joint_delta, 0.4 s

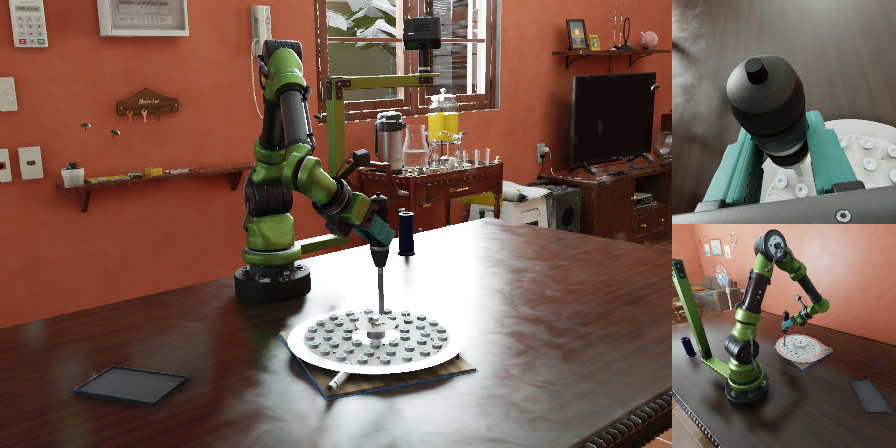R joints 10 19 -15 114 17 102 6, 328 27 939, -5 79 -61, 100 8 1, 36. Camera 1256 -786 1228, -77 60 -21, 62 79 -3

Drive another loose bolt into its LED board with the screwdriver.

R490497501503506487516490
